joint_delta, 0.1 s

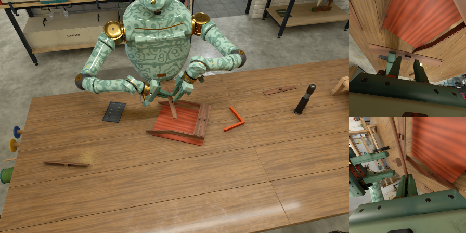R joints 66 42 -60 116 -100 60 42, 455 -7 169, 0 87 -50, 0 -50 -87, 4. L joints 90 29 -67 103 121 -96 10, 501 18 200, 0 -50 -86, 100 0 -1, 33. Torso joints 229. Base. Camera 1341 -147 1068, -63 12 -77, 19 98 0

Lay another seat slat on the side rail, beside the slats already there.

R500500500500500500500496 L486492496494487506490500
